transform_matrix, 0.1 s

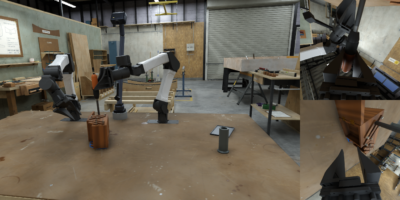R 389 -97 130, 14 61 -78, -25 78 57, 40. L 338 -7 260, 67 -73 -12, 74 68 -1, 29. Camera 1331 450 419, -96 -17 -21, -17 99 -3
right matrix: -0.959 -0.249 0.137 0.389 -0.116 0.784 0.610 -0.097 -0.259 0.569 -0.781 0.130; gripper: 0.040
left matrix: -0.092 0.736 0.671 0.338 0.081 0.677 -0.731 -0.007 -0.992 -0.013 -0.122 0.260; gripper: 0.029

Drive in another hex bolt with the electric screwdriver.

right matrix: -0.959 -0.249 0.137 0.389 -0.117 0.784 0.610 -0.097 -0.259 0.568 -0.781 0.130
left matrix: -0.088 0.736 0.672 0.338 0.077 0.677 -0.732 -0.006 -0.993 -0.013 -0.116 0.263; gripper: 0.019
